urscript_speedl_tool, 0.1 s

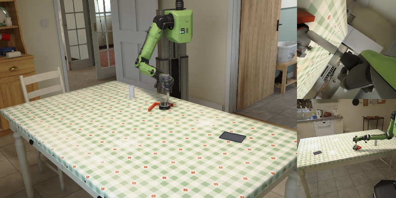R 77 532 1803, -28 8 -96, 96 6 -27, 0, tips 35 63 103, 20 36 69, 5 36 69, -9 32 64. Base. Camera 686, -2 32 95, 100 5 0

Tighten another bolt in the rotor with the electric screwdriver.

speedl(in_tool([-0.004, -0.050, 0.045, 0.04, 0.01, 0.02]), a=5)
rq_move(255)
set_thumb([0.000, 0.000, 0.000])
set_index([0.000, 0.000, 0.000])
set_middle([0.000, 0.000, 0.000])
set_ring([0.000, 0.000, 0.000])
set_base([0.000, 0.000, 0.00])
